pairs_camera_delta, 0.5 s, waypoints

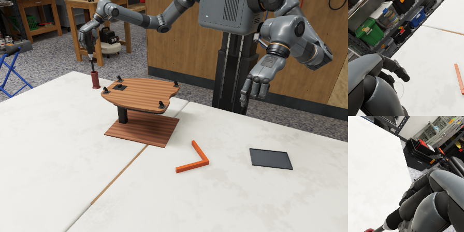R -454 -378 1314, -10 86 50, -85 19 -49, 19, tips 10 30 122, 25 66 124, 6 64 124, -14 43 56. L 245 -54 752, -2 84 54, 66 -39 64, 46, tips 16 -4 122, 27 -89 124, 6 -44 75, -13 -41 66. Base. Camera 1406, 2 -84 -54

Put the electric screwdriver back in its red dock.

R: position x=+0 y=+42 z=+28 grip=-15 thumb thumb_x=+8 thumb_y=+35 thumb_z=-15 index index_x=-1 index_y=-15 index_z=-5 middle middle_x=+0 middle_y=-17 middle_z=-7 ring ring_x=+0 ring_y=+0 ring_z=+0 | L: position x=+1 y=+0 z=+0 grip=-1 thumb thumb_x=+0 thumb_y=+0 thumb_z=+0 index index_x=+0 index_y=+0 index_z=+0 middle middle_x=+0 middle_y=+0 middle_z=+0 ring ring_x=+0 ring_y=+0 ring_z=-1 | base forward=+0 left=+0 turn_left=+0.0
